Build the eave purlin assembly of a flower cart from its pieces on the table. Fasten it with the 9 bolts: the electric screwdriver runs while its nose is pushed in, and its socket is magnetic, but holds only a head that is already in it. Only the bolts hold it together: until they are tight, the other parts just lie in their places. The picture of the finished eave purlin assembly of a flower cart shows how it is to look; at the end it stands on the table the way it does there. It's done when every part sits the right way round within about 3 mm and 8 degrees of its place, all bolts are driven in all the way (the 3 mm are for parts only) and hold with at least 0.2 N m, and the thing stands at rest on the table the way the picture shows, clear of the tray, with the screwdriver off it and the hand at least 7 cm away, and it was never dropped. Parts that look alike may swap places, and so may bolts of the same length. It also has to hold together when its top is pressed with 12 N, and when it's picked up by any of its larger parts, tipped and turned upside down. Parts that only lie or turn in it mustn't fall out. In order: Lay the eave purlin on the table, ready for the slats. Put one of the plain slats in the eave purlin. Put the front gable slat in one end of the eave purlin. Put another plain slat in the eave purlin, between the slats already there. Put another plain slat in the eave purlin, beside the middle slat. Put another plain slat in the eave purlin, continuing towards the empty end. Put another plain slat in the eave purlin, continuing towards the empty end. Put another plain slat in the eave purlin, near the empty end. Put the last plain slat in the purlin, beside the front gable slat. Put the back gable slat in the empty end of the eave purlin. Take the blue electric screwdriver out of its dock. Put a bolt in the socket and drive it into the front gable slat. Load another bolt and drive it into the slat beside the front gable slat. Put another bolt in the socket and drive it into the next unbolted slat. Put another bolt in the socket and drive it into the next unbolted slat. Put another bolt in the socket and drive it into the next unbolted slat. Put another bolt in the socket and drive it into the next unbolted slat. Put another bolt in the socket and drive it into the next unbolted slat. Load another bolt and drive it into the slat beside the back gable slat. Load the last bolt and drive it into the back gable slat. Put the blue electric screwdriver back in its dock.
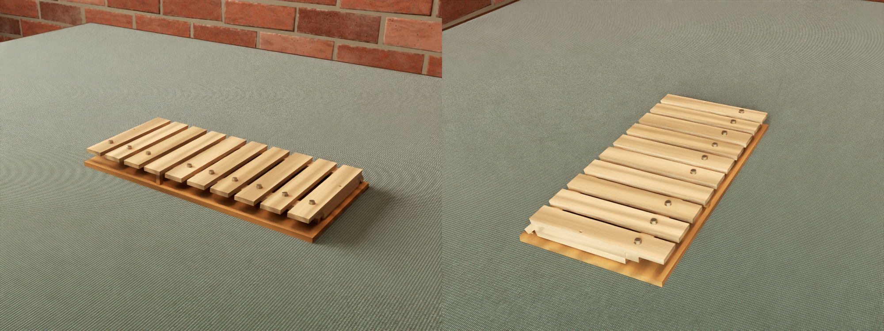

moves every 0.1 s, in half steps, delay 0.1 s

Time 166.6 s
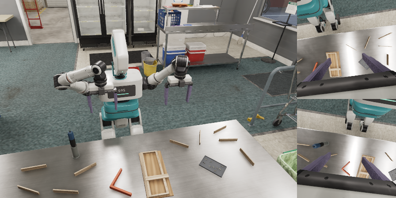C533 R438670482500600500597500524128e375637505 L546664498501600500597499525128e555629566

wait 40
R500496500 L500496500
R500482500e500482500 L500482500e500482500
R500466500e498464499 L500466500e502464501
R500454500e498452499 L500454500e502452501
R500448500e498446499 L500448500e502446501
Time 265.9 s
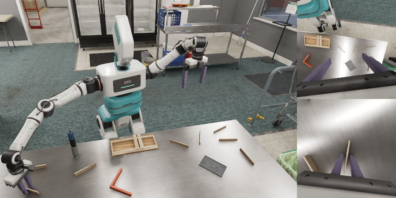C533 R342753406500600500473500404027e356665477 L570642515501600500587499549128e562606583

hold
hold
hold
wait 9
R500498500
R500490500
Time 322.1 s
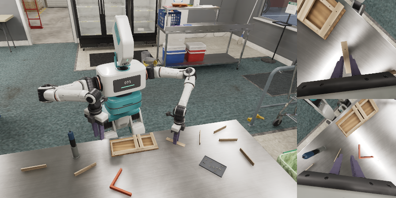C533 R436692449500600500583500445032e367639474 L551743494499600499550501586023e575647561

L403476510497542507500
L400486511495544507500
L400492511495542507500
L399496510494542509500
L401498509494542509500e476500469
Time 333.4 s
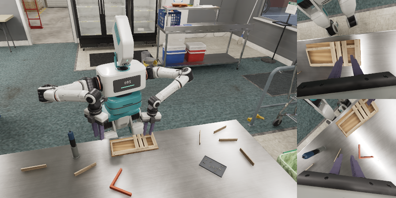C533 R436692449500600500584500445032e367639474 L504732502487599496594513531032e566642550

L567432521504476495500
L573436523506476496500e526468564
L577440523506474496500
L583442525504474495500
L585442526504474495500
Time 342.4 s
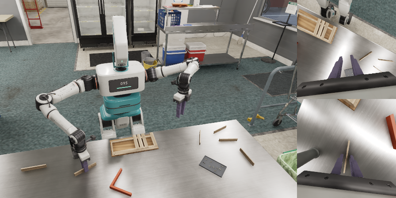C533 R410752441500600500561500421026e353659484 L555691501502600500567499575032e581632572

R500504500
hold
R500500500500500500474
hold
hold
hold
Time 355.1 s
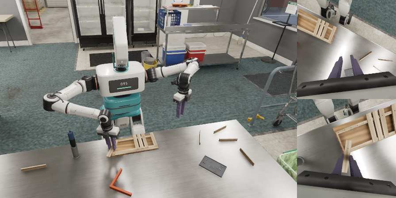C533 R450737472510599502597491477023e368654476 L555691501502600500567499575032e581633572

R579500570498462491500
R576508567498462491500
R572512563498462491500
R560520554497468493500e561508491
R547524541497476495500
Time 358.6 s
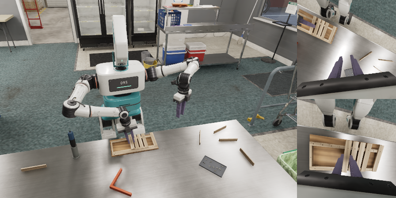C533 R476748495517598504595482524023e395659470 L555691501502600500567499575032e581632572

hold
hold
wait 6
R500502500
hold
hold
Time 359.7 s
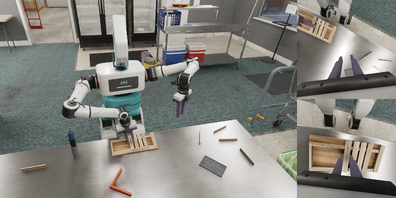C533 R476749495517598504595482524023e395660470 L555691501502600500567499575032e581632572

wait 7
R500500500500500500514
R500500500500500500509
hold
hold
hold
hold
hold
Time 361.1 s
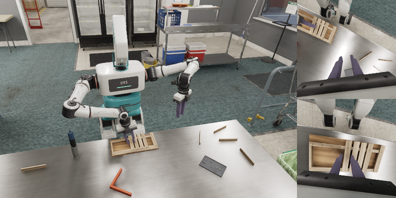C533 R476749495517598504595482524032e395660470 L555691501502600500567499575032e581632572

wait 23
E508499
E529494
E561486
E594478
E620472
E634469
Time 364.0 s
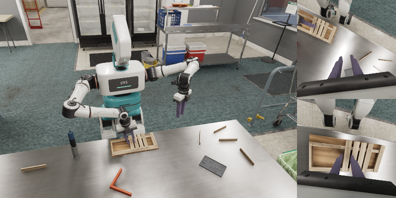C533 R476749495517598504595482524032e395660470 L555691501502600500567499575032e581632572

E634469
E621472
E595478
E560486
hold
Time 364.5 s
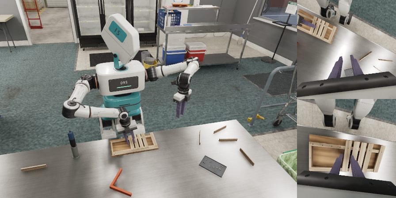C533 R476749495517598504595482524032e395660470 L555691501502600500567499575032e581632572

hold
hold
hold
hold
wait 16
R500494500 L500496500
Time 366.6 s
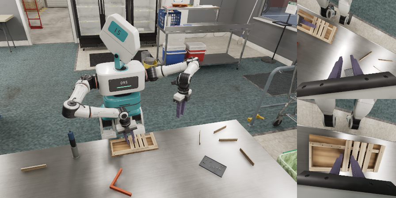C533 R476749495517598504595482524032e395660470 L555691501502600500567499575032e581632572

R500484500 L502488499
R497470499 L510482503500496500500
R494454496501502502500 L522484509500492500500
R484438487501508502500 L541490517500484500500
R471428481501514504500 L558496523500478500500
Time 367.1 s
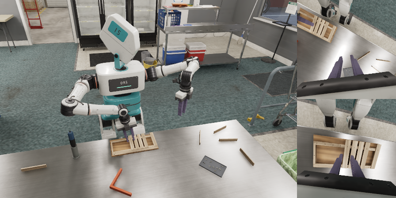C533 R475741494517598504596483523032e394657470 L558688503502600500563499577032e581631573

R458426473502520506500 L571508531500474500500
R448428464502526506500 L581522533500470500500
R439432457503530507500e437462520 L586534534500468500500
R432438455503530507500 L583538533500468500503e509534541
R428440452503530507500 L581540533502466499500
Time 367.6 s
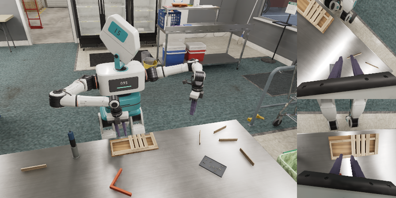C533 R461721485513599502599487500032e380646474 L579693511501600500540500592032e585640584

R426442451503530507500 L580542532501466497500
R425446449503532507500 L583548533501468497500
R425446449503532507500 L581546533500468500495
R423444450501530508500 L579546534500468500500
R423446450499530509500e459482528 L580544532499468498500
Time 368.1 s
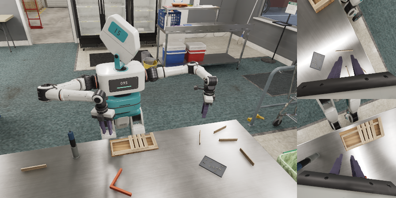C533 R440705471508600502595493470032e362642481 L602705520500600501509499600035e587648593

R423452448501532508500 L580544532499468498505
R422456446501532508500 L580544532499466498500
R425466449498528507500 L579548532501466497500
R434476456498524507500 L575550529501468497500
R451484467500518504500 L573554528499468498500
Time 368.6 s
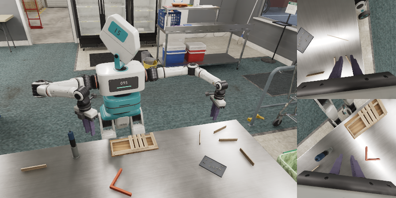C533 R420693457503600500584498445032e352640488 L624718529500600501477499597030e587653596

R468490478500512504500 L573558528499468498500
R482496487499506503500 L566560527500470500500
L557560521500474500500
L544556513499480498500
L529548508499486498500
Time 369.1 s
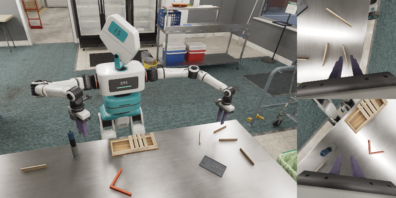C533 R413691453501600500579499439032e349640490 L642734537499600502452498587030e588655589

L517536504499492498500
L507522502
L500512500
hold
hold
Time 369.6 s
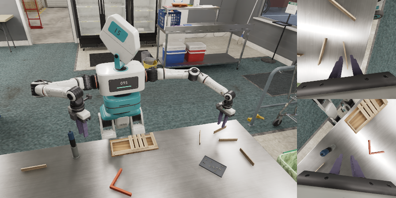C533 R413691453501600500579499439032e349640490 L645741538500600501447499585030e588658585

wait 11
L500502500500500500503
L502508499
L504516499500500500497
L503524497
L503532497
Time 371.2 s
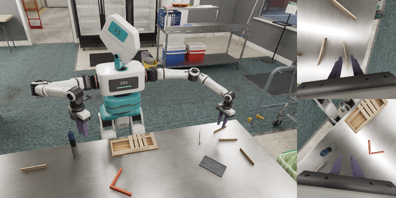C533 R413691453501600500579499439032e349640490 L645743538500600501447499585033e588658584

L503534497
L502530499
L499522498
L500514500
L500506500
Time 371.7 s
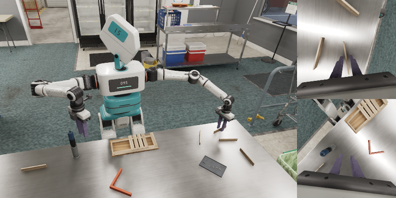C533 R413691453501600500579499439032e349640490 L645751537500600501447499585027e588662581

hold
L500500500
L500500500500500500473
hold
hold
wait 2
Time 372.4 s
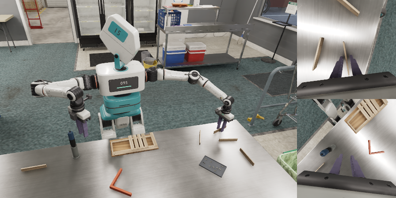C533 R413691453501600500579499439032e349640490 L645752537500600501447499585023e588662581

hold
hold
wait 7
L498498494
L497494486
L494494472
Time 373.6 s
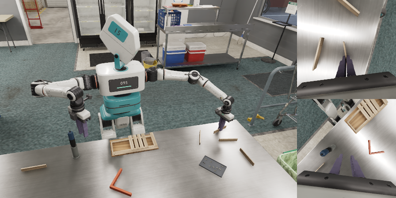C533 R413691453501600500579499439032e349640490 L645752537500600501447499585004e588662580

L491494459
L490498450
L491504454
L494506466
L497506480
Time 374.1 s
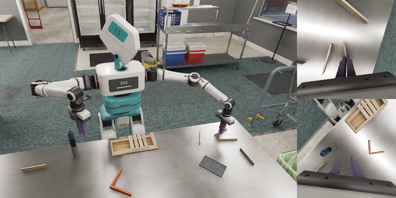C533 R413691453501600500579499439032e349640490 L643751526500600501447499585004e587663572

L499504492497500497500
L500502500491500493500
L501500502483500489500
L501502502476500488500
L499502503474500486500
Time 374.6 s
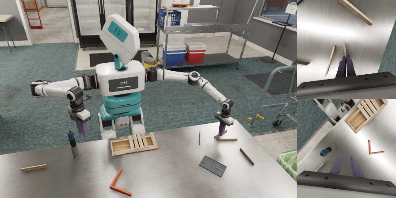C533 R413691453501600500579499439032e349640490 L642752523505600494447507585004e588661578

L499500503475500486500
L498500501483502489500
L498500501489502493500
L498500501495500498515
L498498501499500498505
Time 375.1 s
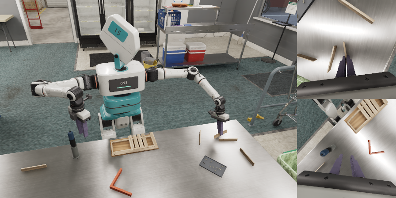C533 R413691453501600500579499439032e349640490 L642752524516596475450529581004e588661597

L499498503500500500509
hold
L498500505500500500511
L495498504
L497498503500500500506
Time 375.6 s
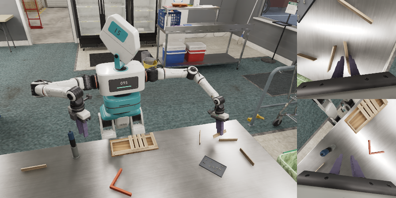C533 R413691453501600500579499439032e349640490 L642752525516595475450530581019e587662599

L498498505
L498498505501500502505
L498498505
L497498503500500500503
L497498503
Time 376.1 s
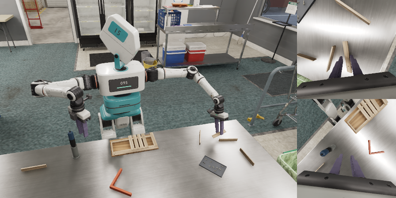C533 R413691453501600500579499439032e349640490 L641751526516595475450530581030e587662600

L499500503503500501500
L500500500508500503500
L500500500514500508503
L501500502519500512500
L501500502523500515500
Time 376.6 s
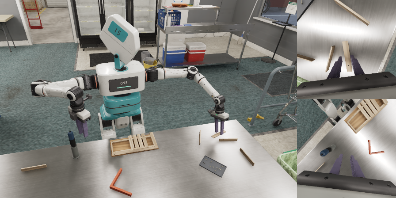C533 R413691453501600500579499439032e349640490 L640751526513597480449524583036e588661597

L500498500525500514500
L497498499522500513500
L497498499516500509500
L500498500510500505505
hold
